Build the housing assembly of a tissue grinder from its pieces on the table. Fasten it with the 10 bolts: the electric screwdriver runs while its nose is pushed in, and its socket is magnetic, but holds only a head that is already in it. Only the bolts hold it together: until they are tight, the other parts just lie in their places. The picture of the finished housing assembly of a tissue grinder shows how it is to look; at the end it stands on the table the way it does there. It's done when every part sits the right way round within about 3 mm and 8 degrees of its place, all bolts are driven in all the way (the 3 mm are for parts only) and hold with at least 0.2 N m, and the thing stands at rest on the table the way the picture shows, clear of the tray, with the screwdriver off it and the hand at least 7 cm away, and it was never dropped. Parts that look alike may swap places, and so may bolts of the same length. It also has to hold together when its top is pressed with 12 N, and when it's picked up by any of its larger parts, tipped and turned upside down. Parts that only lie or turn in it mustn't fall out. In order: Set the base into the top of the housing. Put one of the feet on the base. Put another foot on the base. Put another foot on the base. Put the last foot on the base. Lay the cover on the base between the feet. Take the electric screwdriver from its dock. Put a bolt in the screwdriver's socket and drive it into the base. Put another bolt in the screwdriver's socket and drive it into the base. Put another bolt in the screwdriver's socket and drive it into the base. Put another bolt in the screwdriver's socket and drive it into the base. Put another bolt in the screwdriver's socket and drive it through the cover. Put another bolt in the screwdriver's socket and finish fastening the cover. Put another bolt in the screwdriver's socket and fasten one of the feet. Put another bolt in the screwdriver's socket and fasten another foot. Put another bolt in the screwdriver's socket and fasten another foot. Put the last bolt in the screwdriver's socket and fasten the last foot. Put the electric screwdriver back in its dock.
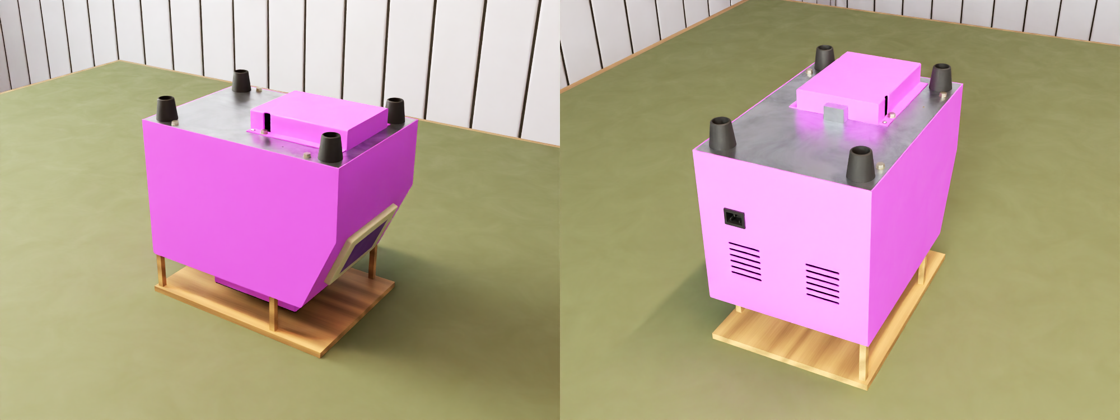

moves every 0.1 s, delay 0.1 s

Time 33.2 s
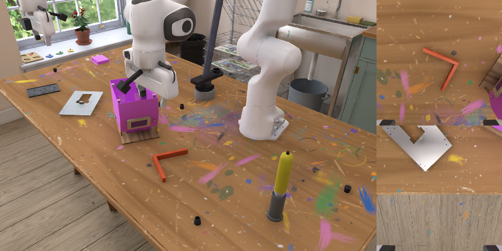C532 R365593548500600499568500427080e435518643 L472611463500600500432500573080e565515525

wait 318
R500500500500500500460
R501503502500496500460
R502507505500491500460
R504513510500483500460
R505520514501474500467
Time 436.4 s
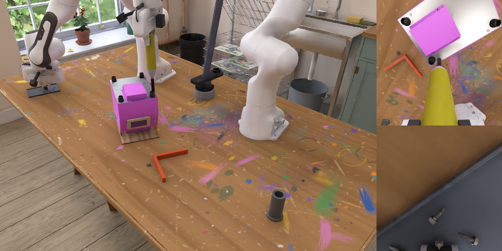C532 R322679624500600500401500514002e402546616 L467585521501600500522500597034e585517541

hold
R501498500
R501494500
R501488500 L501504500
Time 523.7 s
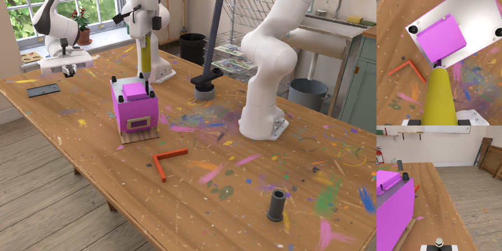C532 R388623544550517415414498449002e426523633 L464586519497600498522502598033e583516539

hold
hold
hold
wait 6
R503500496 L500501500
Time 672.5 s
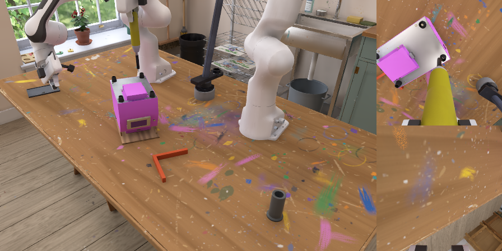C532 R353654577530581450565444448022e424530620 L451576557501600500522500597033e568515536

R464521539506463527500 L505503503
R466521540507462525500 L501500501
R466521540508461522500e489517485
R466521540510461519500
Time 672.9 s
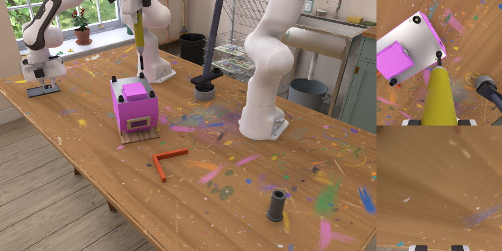C532 R338663594517594471598480493022e419536615 L453577558501600500523500597033e571515537

R466519538511462517500
R467516536511464515500 L500499500
R473513529510470511500e489517490
R480510520508478507500
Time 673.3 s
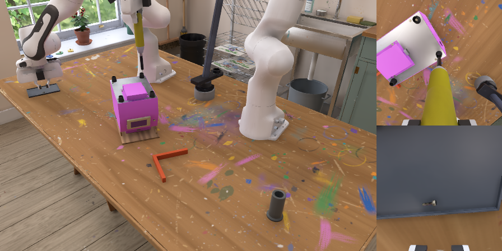C532 R324670610504600492589500546022e413544610 L453577558501600500523500597033e571515537

R489506511505488504500
R495502504503496502500
hold
R500500500
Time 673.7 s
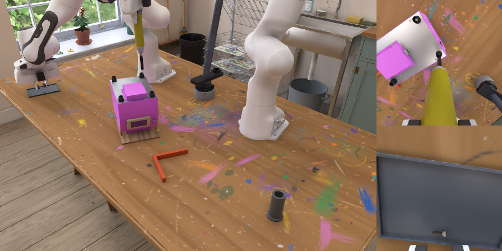C532 R320672614500600500580500560022e410548608 L453577558501600500523500597033e571515537

hold
hold
hold
hold
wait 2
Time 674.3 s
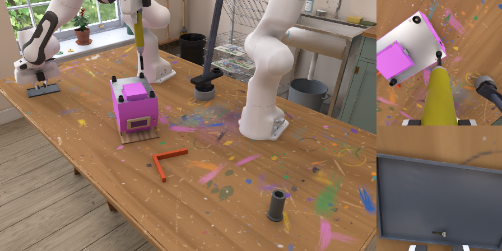C532 R320672615500600500580500560022e410548608 L453577558501600500523500597033e570515537

hold
hold
hold
hold
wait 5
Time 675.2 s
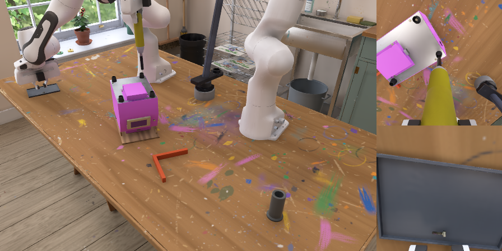C532 R320672615500600500580500560022e410548607 L453577558501600500523500597033e570515537

hold
hold
hold
hold
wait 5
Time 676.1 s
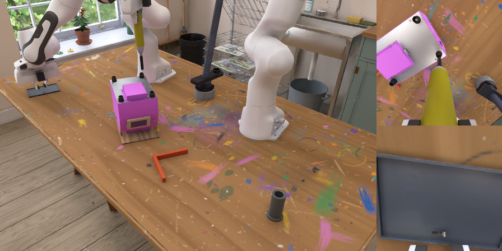C532 R320672615500600500580500560022e410548607 L453577558501600500523500597033e570515537

hold
hold
hold
hold
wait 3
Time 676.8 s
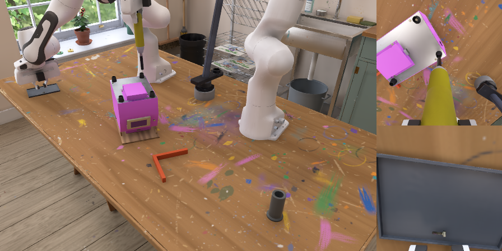C532 R320672615500600500580500560022e410548607 L453577558501600500523500597033e570515537

hold
hold
hold
hold
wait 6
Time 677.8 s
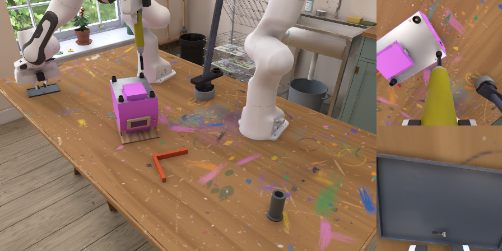C532 R320672615500600500580500560022e410548607 L453577558501600500523500597033e570515537

hold
hold
hold
hold
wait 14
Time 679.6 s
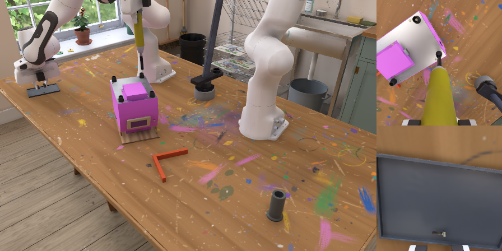C532 R320672615500600500580500560022e410548607 L453577558501600500523500597033e570515537

hold
hold
hold
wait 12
R500502500
